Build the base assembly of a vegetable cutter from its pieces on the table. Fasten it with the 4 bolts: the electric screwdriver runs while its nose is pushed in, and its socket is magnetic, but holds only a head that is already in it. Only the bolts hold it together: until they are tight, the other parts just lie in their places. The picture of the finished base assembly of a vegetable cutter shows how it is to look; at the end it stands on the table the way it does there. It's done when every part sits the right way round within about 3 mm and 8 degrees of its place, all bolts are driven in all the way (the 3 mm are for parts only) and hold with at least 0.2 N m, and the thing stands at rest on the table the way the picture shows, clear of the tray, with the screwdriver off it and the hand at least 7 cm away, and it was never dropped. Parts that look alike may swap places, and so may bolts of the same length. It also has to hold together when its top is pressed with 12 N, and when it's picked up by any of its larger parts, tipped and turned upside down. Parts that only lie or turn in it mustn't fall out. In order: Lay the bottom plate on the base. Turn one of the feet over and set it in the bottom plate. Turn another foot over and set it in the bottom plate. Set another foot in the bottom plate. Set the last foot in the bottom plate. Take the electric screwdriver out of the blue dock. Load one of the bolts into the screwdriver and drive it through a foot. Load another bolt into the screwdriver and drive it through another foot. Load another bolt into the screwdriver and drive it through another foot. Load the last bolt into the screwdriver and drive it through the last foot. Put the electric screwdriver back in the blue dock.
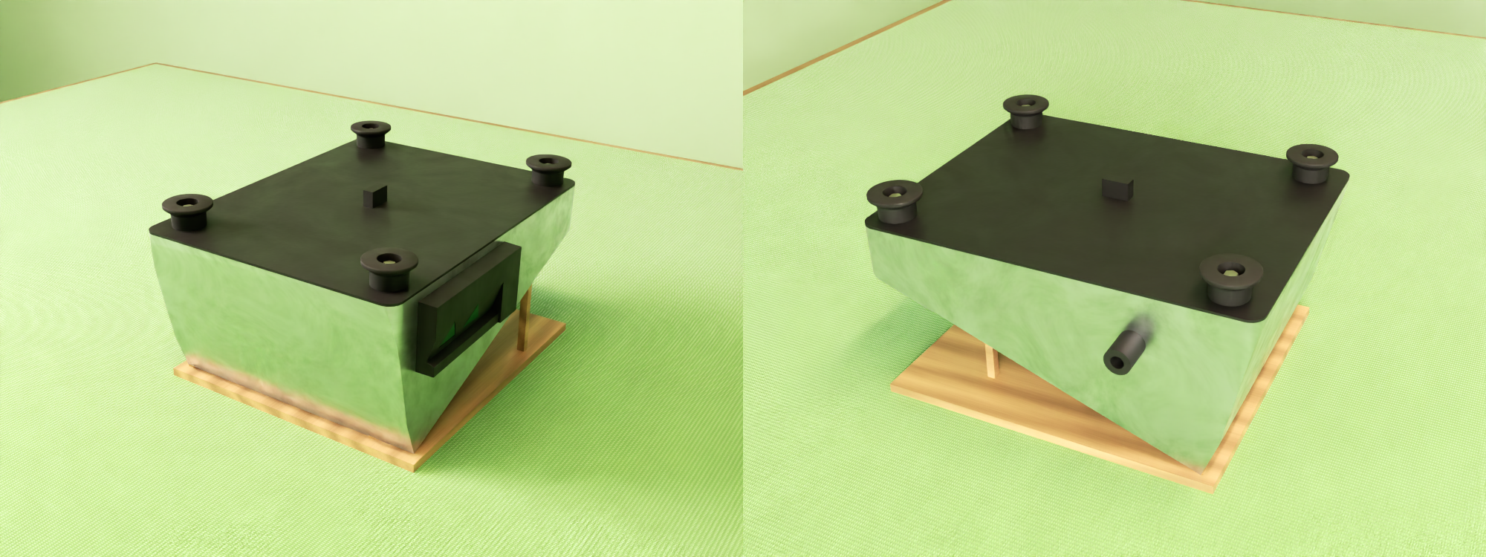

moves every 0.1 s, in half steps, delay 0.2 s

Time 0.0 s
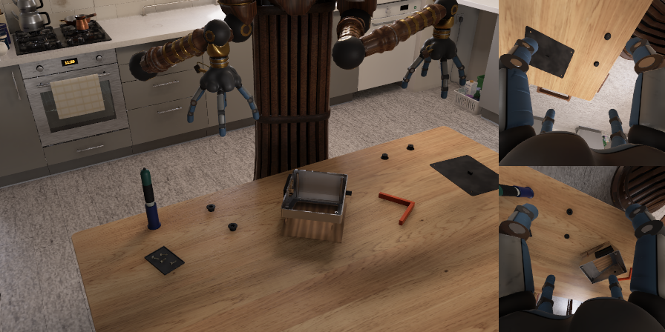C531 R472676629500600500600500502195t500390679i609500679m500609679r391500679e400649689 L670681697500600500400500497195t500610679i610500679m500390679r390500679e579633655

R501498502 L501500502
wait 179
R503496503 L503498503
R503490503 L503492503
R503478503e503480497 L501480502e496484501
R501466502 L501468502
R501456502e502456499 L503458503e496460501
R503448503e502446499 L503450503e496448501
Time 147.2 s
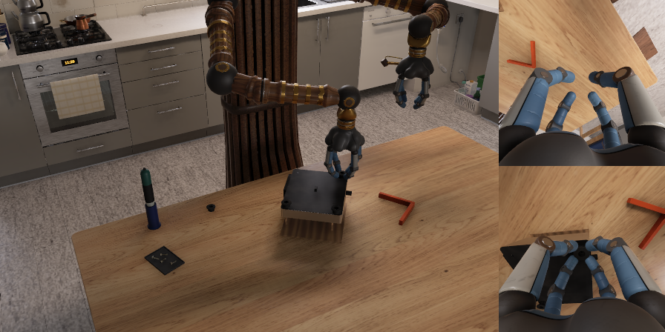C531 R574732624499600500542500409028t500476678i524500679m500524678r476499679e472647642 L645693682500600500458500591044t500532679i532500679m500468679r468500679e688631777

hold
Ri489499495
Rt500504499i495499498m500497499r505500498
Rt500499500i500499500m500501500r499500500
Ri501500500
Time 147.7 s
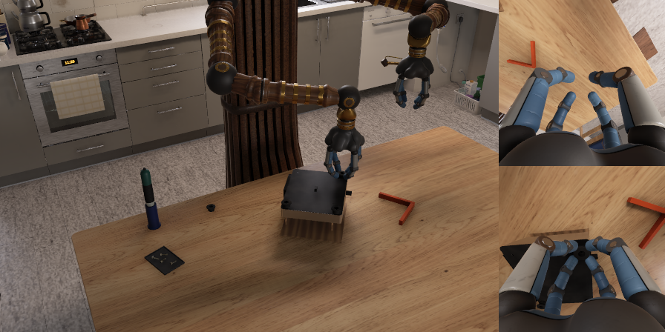C531 R574731624499600500542500409028t500476678i523500679m500524678r476499679e472647642 L645693682500600500458500591044t500532679i532500679m500468679r468500679e688631777

Rt500498500i502500500m500502500r499500500
Rt500498500i502500500m500502500r498500500
Rt500497500i503500500m500503500r497500500
Rt500494500i508500500m500506500r493500500
Ri507500499r494500499
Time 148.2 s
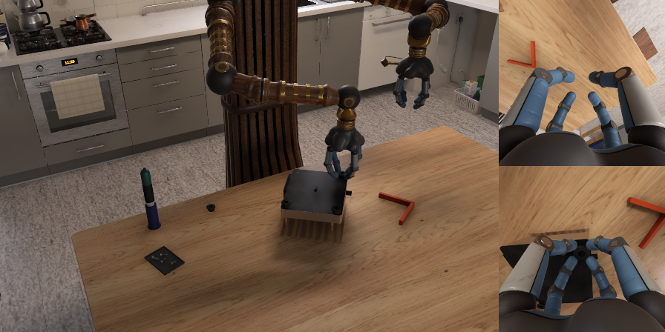C531 R574731624499600500542500409033t500473679i526500680m500526679r473499680e472646642 L645693682500600500458500591044t500532679i532500679m500468679r468500679e688631777

hold
Ri502500500
hold
Rm500501500
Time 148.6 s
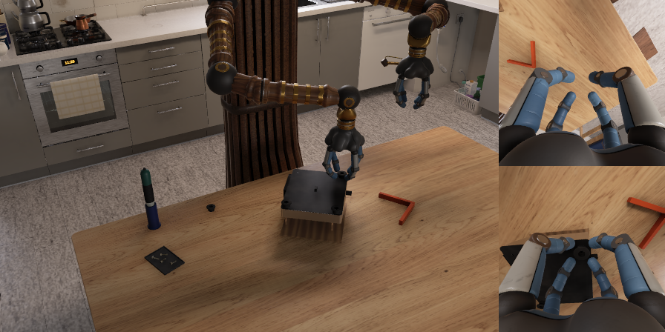C531 R574731624499600500542500409044t500468679i532500679m500531679r468499679e472647642 L645693682500600500458500591044t500532679i532500679m500468679r468500679e688631777

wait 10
R499492502
R499478502
R494462500
R478450498e482476489
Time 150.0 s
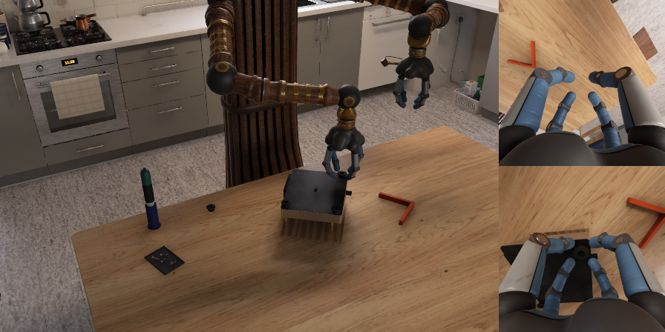C531 R574730624499600500542500409046t500467679i533500679m500533679r467499679e472646642 L645693682500600500458500591044t500532679i532500679m500468679r468500679e688631777

R455450498
R426464499
R406480502e417494507
R399492500
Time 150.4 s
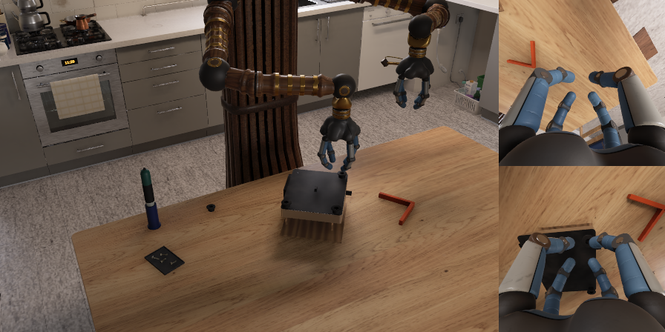C531 R570722623499600499542500409046t500467679i533500679m500533679r467499678e467642640 L645693682500600500458500591044t500532679i532500679m500468679r468500679e688631777

R399496498i499500499m500499500r501501500
R399496500e416494521
R399492500i499500500
R399492498
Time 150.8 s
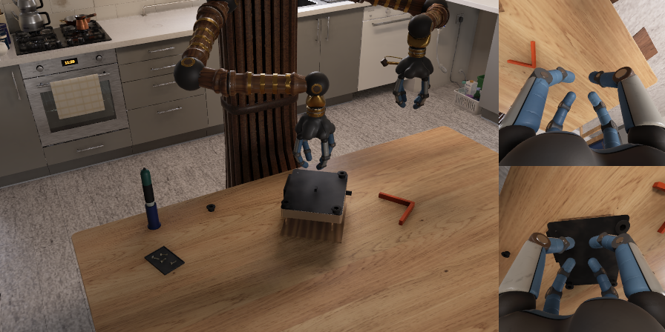C531 R549719623500600499542499409046t500467679i533500679m500533679r467500678e446642643 L645693682500600500458500591044t500532679i532500679m500468679r468500679e688631777

R399496498e419492530
R399496498
R399498500
R396500501e424490544
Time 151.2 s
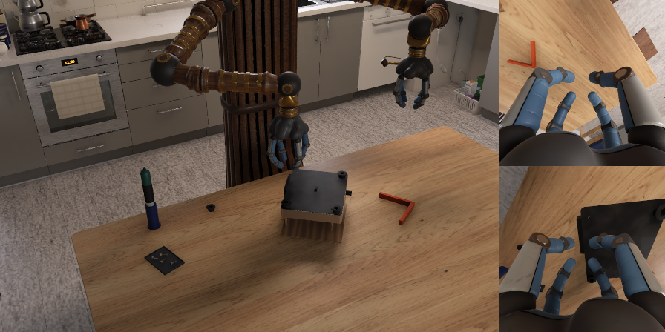C531 R524717622500600499542499409045t500467679i532500679m500532679r468500678e426640650 L645693682500600500458500591044t500532679i532500679m500468679r468500679e688631777

R397500499
R402498496
R405500497t500501500e440486544
R404508497
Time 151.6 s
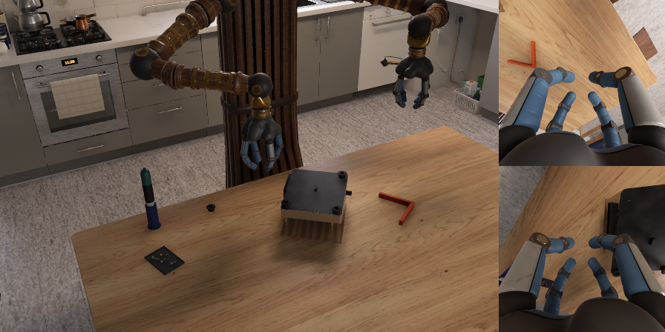C531 R501718621500600499543499409045t500467679i532500679m500532679r468500678e407638661 L645692682500600500458500591044t500532679i532500679m500468679r468500679e688631777

R404518497
R407528500e453498550
R411534501
R411540501
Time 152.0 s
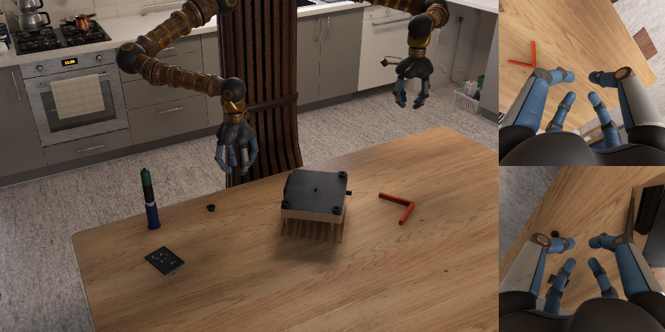C531 R480721620500600500542500409044t500468679i532500679m500532679r468500678e393636673 L645693682500600500458500591044t500532679i532500679m500468679r468500679e688631777

R415546500e469508546
R428554499
R444562499
R464564503
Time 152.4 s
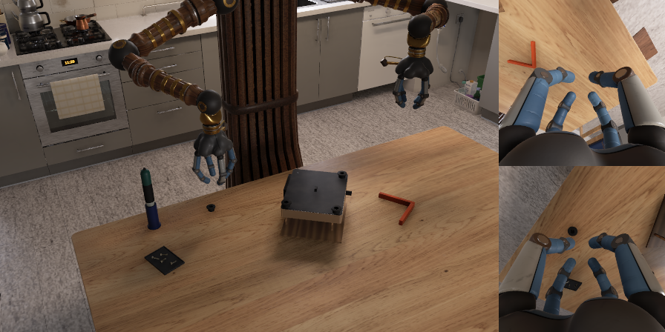C531 R461731620500600500542500409044t500468679i532500679m500532679r468500678e383637685 L645692682500600500458500591044t500532679i532500679m500468679r468500679e688631777

R482554504
R495540503e509516498
R499526502
R501510502
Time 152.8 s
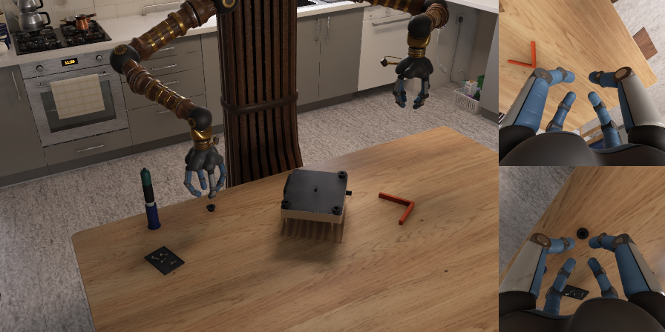C531 R454744620500600500542500409044t500468679i532500679m500532679r468500678e382643690 L645692682500600500458500591044t500532679i532500679m500468679r468500679e688631777

hold
hold
hold
hold
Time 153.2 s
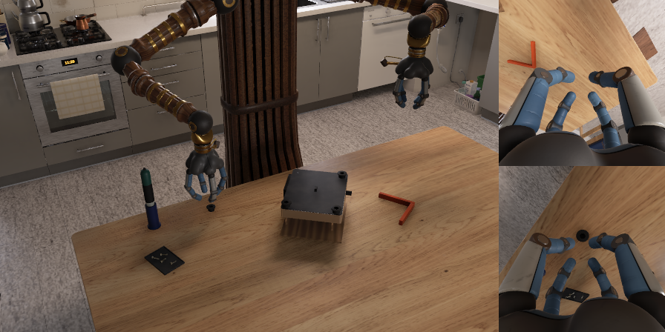C531 R454747620500600500542500409044t500468679i532500679m500532679r468500678e383644690 L645693682500600500458500591044t500532679i532500679m500468679r468500679e688631777

R499498502
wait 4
R501504504
R502518507
R505532512
R508542515
R507542514
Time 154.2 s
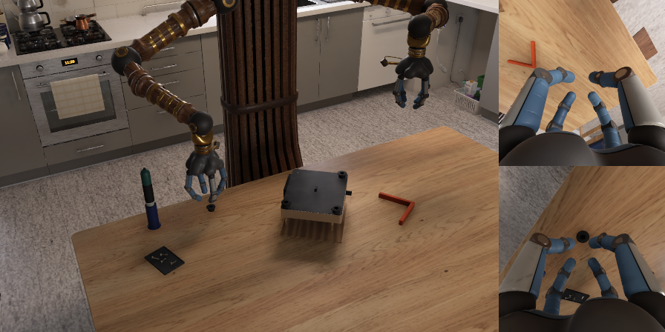C531 R454748620500600500542500409044t500468679i532500679m500532679r468500678e383645690 L645692682500600500458500591044t500532679i532500679m500468679r468500679e688631777

R504536509
R502530507
R499526504
R499518502e506506493
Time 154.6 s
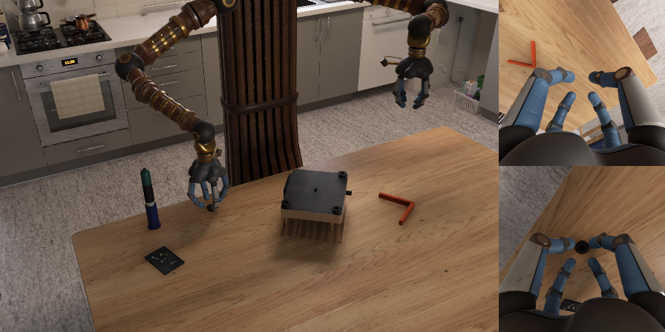C531 R455758622500600500542500409044t500468679i532500679m500532679r468500678e385651691 L645692682500600500458500591044t500532679i532500679m500468679r468500679e688631777

hold
hold
hold
hold
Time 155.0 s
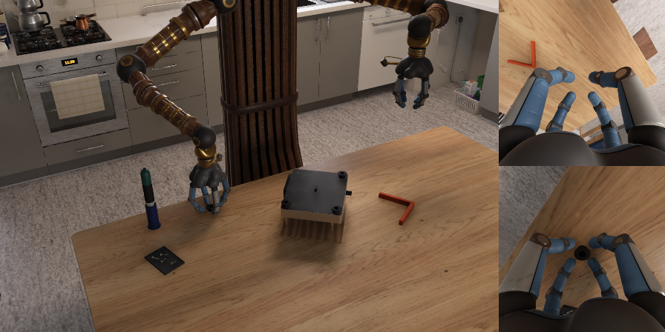C531 R455762623500600500542500409044t500468679i532500679m500532679r468500678e386652691 L645693682500600500458500591044t500532679i532500679m500468679r468500679e688631777

hold
Rt500505500i495500500m500496500r504500500
hold
Rt500505500i494500500m500495500r504500500
Rt500505500i494500500m500495500r504500500
Rt500505500i494500500m500495500r504500500
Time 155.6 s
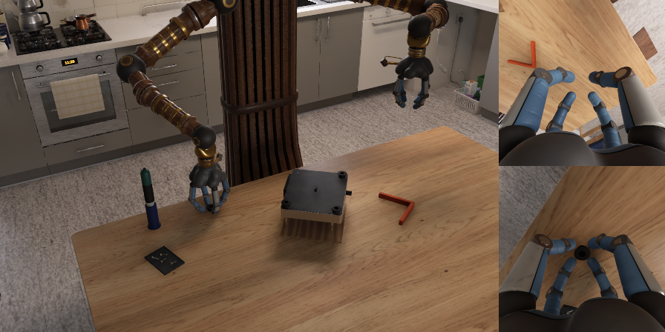C531 R455762623500600500542500409038t500472679i529500679m500530679r470500679e386652691 L645693682500600500458500591044t500532679i532500679m500468679r468500679e688631777

Rt500505500i494500499m500495500r504500500
Rt500500499i499500499m500500499r505500500
Rt500502499i497500499m500498499r501500500
Rt500505498i492500497m500493497r505500498
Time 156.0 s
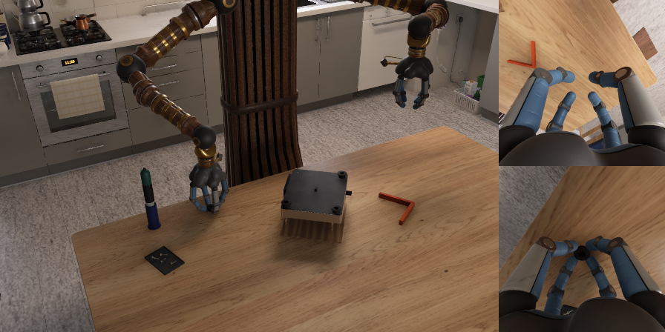C531 R455762623500600500542500409030t500476680i524500680m500526680r474500679e386652691 L645692682500600500458500591044t500532679i532500679m500468679r468500679e688631777

Rt500509496i487500494m500488495r509500495
Ri487500494m500488495r510500495
hold
hold
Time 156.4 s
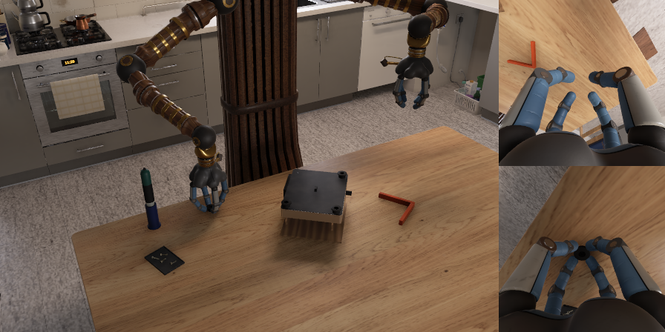C531 R455762623500600500542500409029t500477679i524500680m500526679r475500679e386652691 L645693682500600500458500591044t500532679i532500679m500468679r468500679e688631777

hold
hold
hold
hold
Rm501488495
hold
hold
Rr510500495
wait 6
R499490502
R500474500t500507497
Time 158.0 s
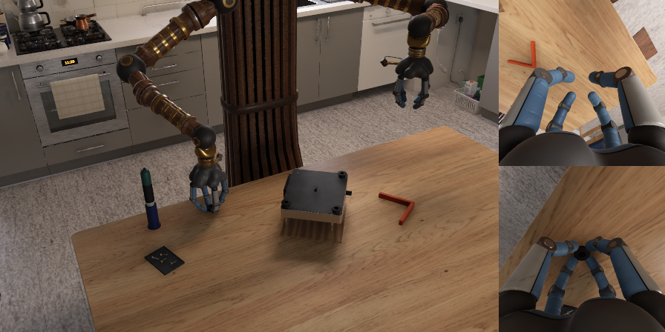C531 R455762623500600500542500409028t500477679i523500679m500525679r475501679e386652691 L645693682500600500458500591044t500532679i532500679m500468679r468500679e688631777

R506458502
R512452503500502500500
R524450504500504500500
R542450507500504500500
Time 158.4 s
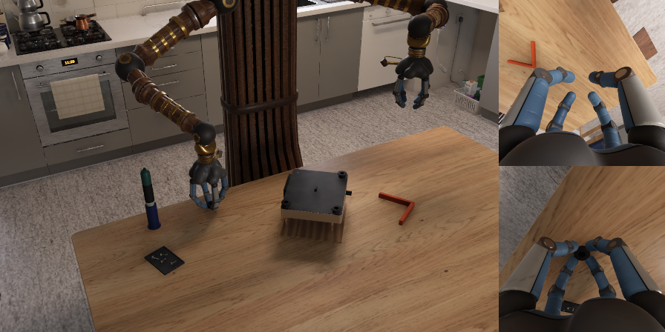C531 R456757623500600500542500409028t500477679i523500679m500525679r475500679e385650691 L645693682500600500458500591044t500532679i532500679m500468679r468500679e688631777

R562450508500504500500e520490466
R577452513500506500500i488501494
R585452515500508500500
R587452515502508501500e538504450
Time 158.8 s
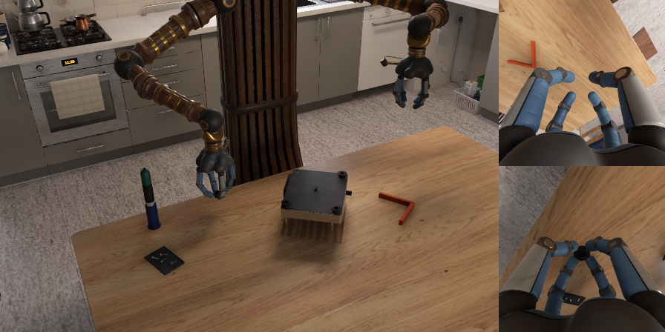C531 R462747623500600499540500408028t500477679i523499679m500525679r475500679e386647687 L645692682500600500458500591044t500532679i532500679m500468679r468500679e688631777

R588452513500508500500
R591454514500508500500
R591456516500508500500m501488494e556504445
R588458518500508500500
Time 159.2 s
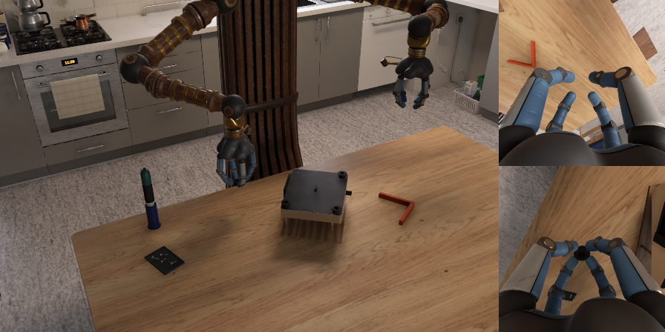C531 R484736626499600499534500406028t500477679i523500679m500525679r475500679e394648678 L645693682500600500458500591044t500532679i532500679m500468679r468500679e688631777

R587458517501508498500
R589454516501508498500e566500447
R590450512500508500500
R589450509500508500500
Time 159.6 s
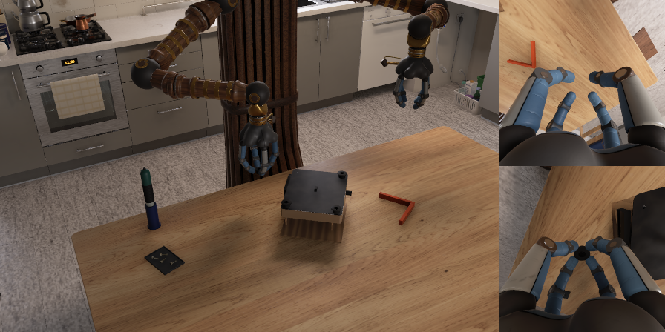C531 R503726630499600500527500404028t500477679i523500679m500525679r475500679e406650667 L645693682500600500458500591044t500532679i532500679m500468679r468500679e688631777

R584454510500508500500
R582458510500508500500e575492454
R570478511501506498500
R552508508501504498500
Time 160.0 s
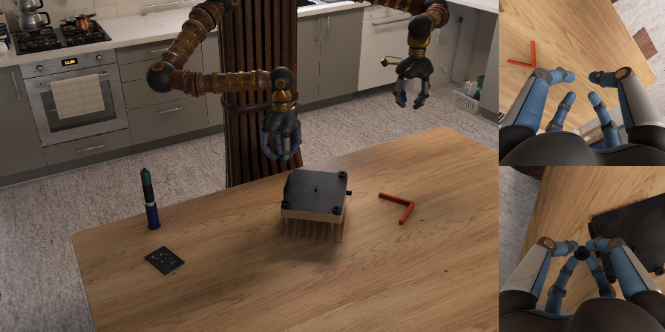C531 R523716632499600500521500402028t500477679i523500679m500525679r475500678e422648656 L645693682500600500458500591044t500532679i532500679m500468679r468500679e688631777

R529524506498504499500
R513526506
R501518502
R498508501
